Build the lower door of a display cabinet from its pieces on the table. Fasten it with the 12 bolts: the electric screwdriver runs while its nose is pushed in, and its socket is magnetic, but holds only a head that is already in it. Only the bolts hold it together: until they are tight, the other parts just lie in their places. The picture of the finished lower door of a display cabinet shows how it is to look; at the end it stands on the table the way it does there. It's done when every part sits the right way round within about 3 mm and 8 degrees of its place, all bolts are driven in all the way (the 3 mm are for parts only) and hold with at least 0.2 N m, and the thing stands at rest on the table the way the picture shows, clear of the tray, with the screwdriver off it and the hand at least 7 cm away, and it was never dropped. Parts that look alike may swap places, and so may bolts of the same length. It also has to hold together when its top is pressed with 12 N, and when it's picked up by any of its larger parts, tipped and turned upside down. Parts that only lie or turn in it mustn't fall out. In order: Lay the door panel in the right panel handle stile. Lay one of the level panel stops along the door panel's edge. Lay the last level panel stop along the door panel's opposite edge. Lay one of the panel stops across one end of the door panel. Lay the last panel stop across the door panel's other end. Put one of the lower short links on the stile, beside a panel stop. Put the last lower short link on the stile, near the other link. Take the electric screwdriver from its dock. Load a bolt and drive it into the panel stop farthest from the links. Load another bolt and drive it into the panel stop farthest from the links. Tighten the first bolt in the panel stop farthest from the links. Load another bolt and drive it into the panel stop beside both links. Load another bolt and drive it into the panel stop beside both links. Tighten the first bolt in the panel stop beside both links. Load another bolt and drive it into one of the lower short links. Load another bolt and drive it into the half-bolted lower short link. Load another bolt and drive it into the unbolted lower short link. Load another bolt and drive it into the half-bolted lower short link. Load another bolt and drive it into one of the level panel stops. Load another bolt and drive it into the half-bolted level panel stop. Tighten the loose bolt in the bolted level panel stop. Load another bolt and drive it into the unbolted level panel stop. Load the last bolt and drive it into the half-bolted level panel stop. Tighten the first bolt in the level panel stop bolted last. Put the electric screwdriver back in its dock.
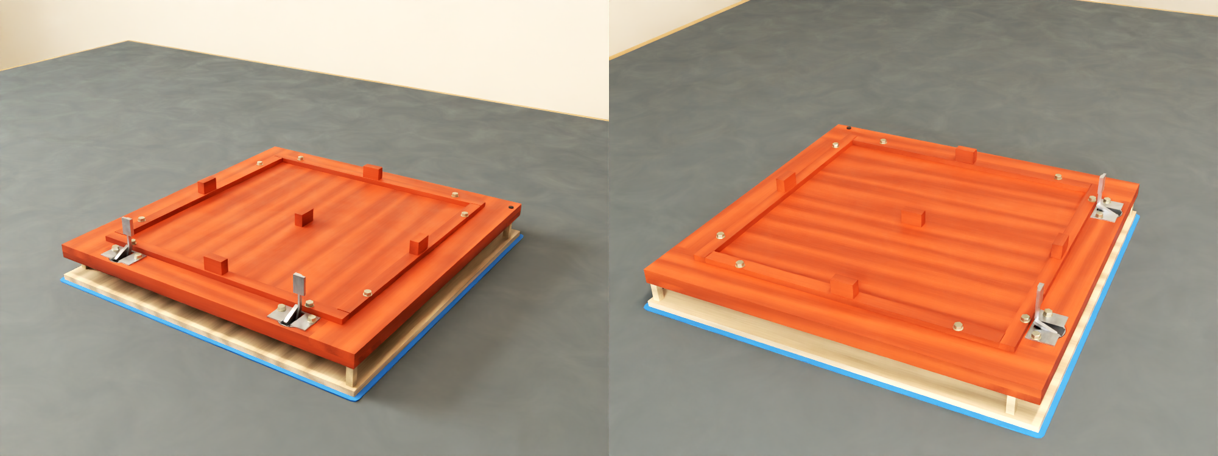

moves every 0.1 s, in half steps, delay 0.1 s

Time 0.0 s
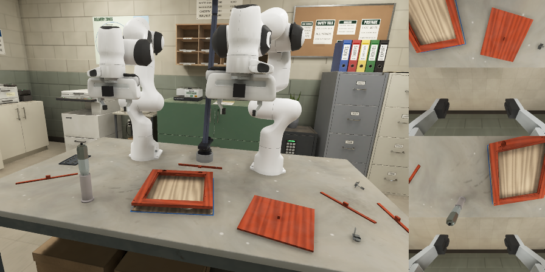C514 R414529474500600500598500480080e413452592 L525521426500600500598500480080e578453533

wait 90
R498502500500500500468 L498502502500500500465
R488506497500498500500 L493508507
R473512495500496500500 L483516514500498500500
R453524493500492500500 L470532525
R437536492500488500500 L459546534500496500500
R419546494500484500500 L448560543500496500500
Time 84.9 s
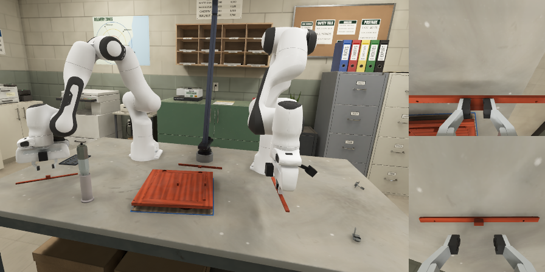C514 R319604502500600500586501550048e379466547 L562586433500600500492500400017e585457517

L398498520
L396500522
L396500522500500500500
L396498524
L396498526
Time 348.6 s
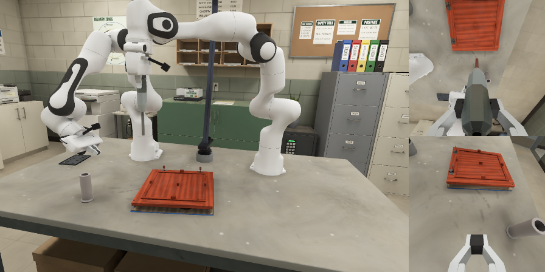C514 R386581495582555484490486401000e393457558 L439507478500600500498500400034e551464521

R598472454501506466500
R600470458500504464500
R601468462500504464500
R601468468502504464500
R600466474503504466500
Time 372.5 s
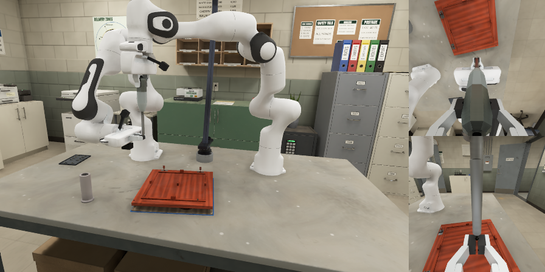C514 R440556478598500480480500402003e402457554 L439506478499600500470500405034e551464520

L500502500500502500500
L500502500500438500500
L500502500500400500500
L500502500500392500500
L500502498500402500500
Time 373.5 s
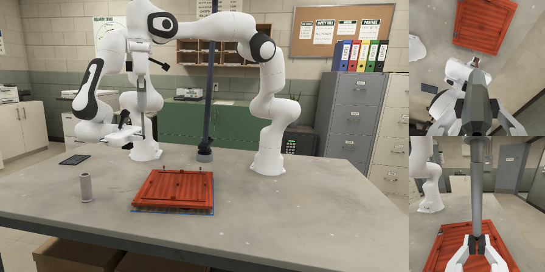C514 R440556478598500480480500402003e402457554 L439507478499600500519500402034e551464521

L500500502498536500500
L500500500
hold
hold
hold
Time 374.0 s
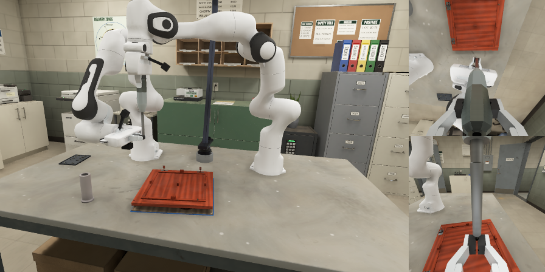C514 R440556478598500480480500402003e402457554 L439507478499600500498500400034e551464521

hold
hold
hold
L500500500500500500500
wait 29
R500500500500500500514
R500500500500500500507
hold
hold
hold
hold
hold
R496502502
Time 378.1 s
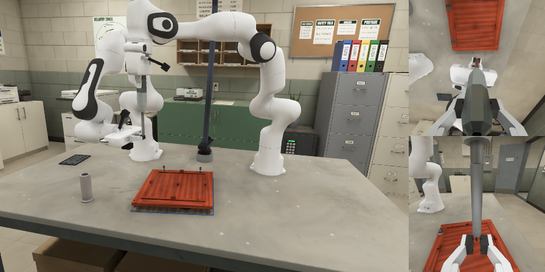C514 R440556478598500480480500402009e402457554 L439507478500600500498500400034e551464521

R488504503
R472508505500500502500 L500496500
R455514509501500508505 L500492500
R435520513503500514500 L503494492
R419526516504500520500 L506498483
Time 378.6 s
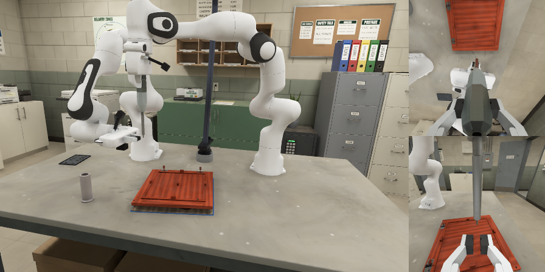C514 R432558479598504480480500402014e401457554 L439506478499600500498500400034e551464521

R409530519505500528497 L513512467
R402532522505500532500 L516526454
R400534526505498534500 L521548444
R401536532505498534500 L522564440
R403534536505500534500 L524578441
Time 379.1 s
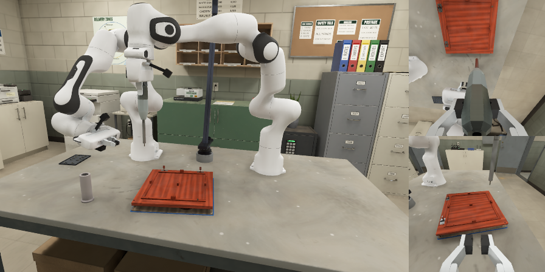C514 R407567485594530481480499402011e397456558 L443514467500600500498500400034e552465518

R401534540507500533500 L523582445
R404534546507498533500 L519586450
R406536550507498533500 L516586456
R409536551505500534500 L514582462
R411534555505500534500 L511578471
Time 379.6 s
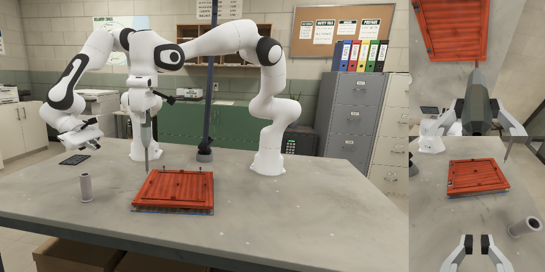C514 R382576497581556483481498402011e394455562 L448537453500600500498500400034e553467512

R413534559507498533500 L506564479
R416536561507498533500 L503550488
R418538564507498533500 L501528494
R418538568508500535500 L500516500
R420538568508500535500 L500504500
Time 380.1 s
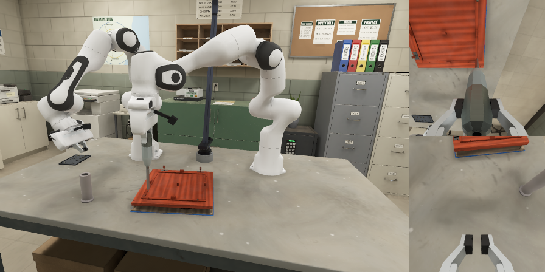C514 R359585513561578487482498402011e392455566 L450551449500600500498500400034e551471508

R421536570508498535500
R425538574507498533500
R427540576507498533500
R434542579507498533500
R436540581508500535500
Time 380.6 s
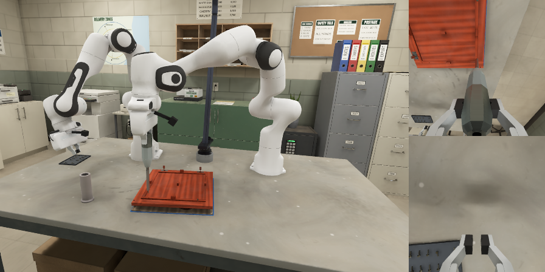C514 R339595532536593493484498401011e389455567 L450552449499600500498500400034e551471507

R440540584508500535500
R444540586507498533500
R452538579507500531500
R461534570507500527500
R473526551506500520500
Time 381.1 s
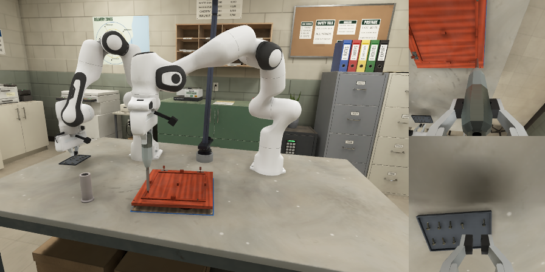C514 R324605553508600498485499401011e382458564 L450552449499600500498500400034e551471507

R483518536503500514500
R492510517
R499504508502500504500
R500500500
hold
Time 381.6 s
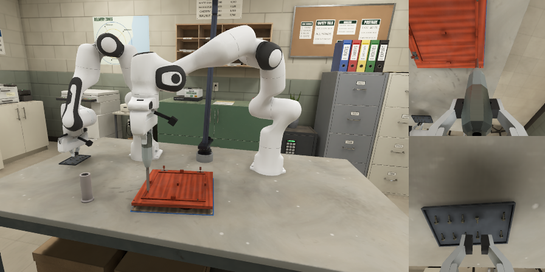C514 R321608560500600500485500401011e377461562 L450552449500600500498500400034e551471507

hold
hold
hold
hold
hold
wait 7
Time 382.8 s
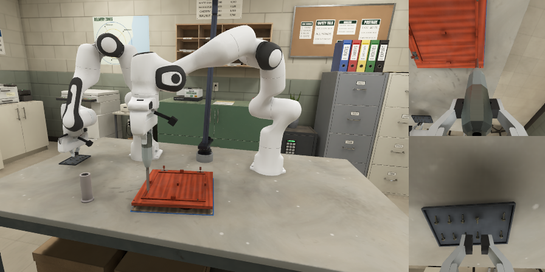C514 R321608560500600500485500401011e377461561 L450552449499600500498500400034e551471507

hold
hold
hold
hold
hold
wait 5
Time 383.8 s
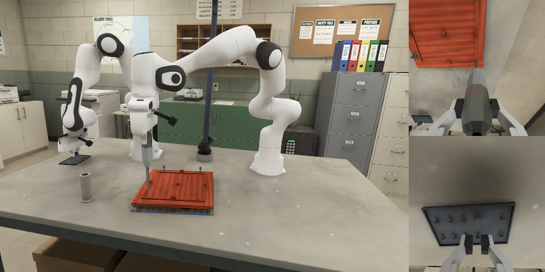C514 R321608560500600500485500401011e377461561 L450552449499600500498500400034e551471507

hold
hold
hold
hold
hold
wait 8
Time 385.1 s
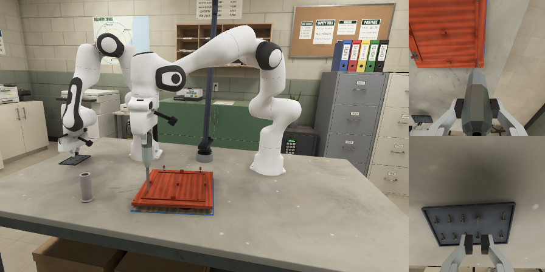C514 R321608560500600500485500401011e377461561 L450552449499600500498500400034e551471507

L500498500
L500502500
L500508500
L502514498
L502516498
L502516500
L502514500
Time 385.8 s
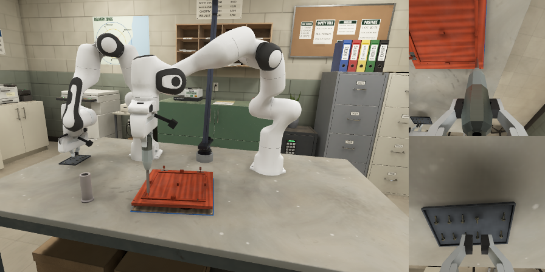C514 R321608560500600500485500401011e377461561 L450554449499600500498500400034e551472507

L500510500
L500506500
L500502500
hold
hold
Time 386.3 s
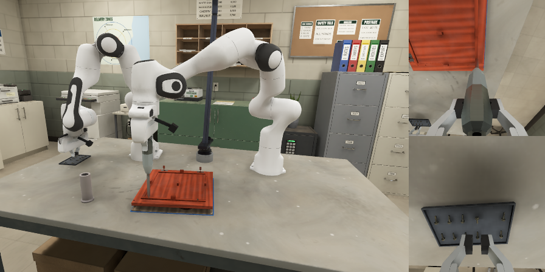C514 R321608560500600500485500401011e377461561 L450558449500600500498500400034e550472506

L500498500
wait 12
L500500500
hold
L500504500
L500504498
L500506500
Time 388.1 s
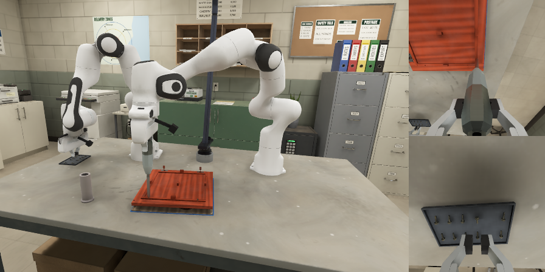C514 R321608560500600500485500401011e377461561 L450558449499600500498500400034e550472506

L500510500
L500510500
L500510500
hold
hold
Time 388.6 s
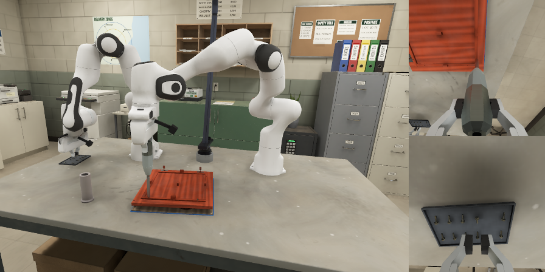C514 R321608560500600500485500401011e377461561 L450559449500600500498500400034e550473506

hold
hold
L500508500
hold
hold
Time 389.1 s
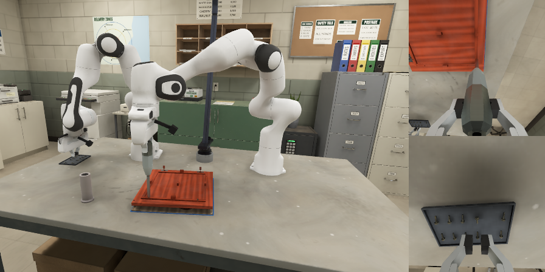C514 R321608560500600500485500401011e377461561 L450559449500600500498500400034e550473506

hold
hold
hold
hold
hold
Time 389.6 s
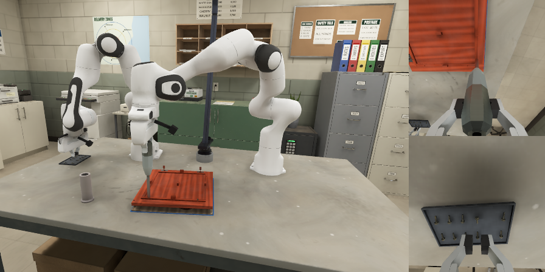C514 R321608560500600500485500401011e377461561 L450559449500600500498500400034e550473505

hold
hold
hold
hold
hold
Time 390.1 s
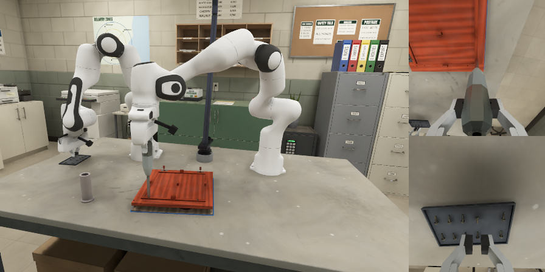C514 R321608560500600500485500401011e377461561 L450559449500600500498500400034e550473505

hold
hold
hold
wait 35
R500502500500498500500
R500508500500494500500 L500508500
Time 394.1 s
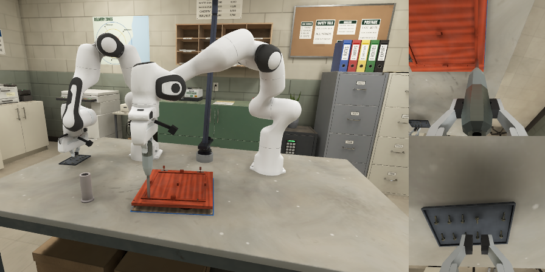C514 R321608560500600500485500401011e377461561 L450559449500600500498500400034e550473505

R500518500500488500500 L500510500
R502526498500486500500
R502528498500486500500
R500522498
R500516500
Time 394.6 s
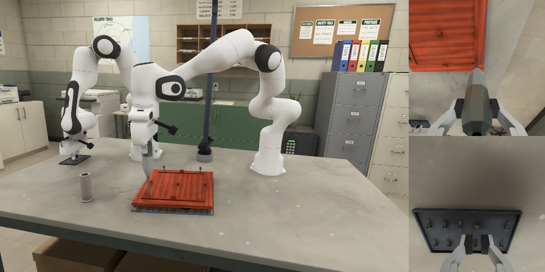C514 R321613559500600500495500400011e372464560 L450559449500600500498500400034e550473505

R500510500500500500500 L500510500
R500506500
hold
hold
hold
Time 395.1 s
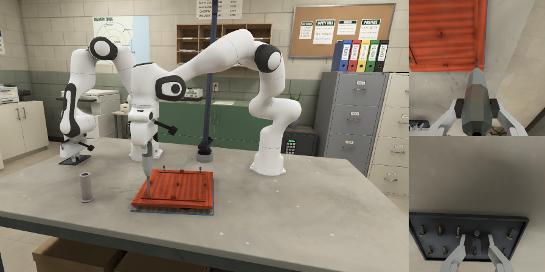C514 R321615559500600500496500400011e369466559 L450560449500600500498500400034e550473505

hold
L500510502
hold
hold
hold
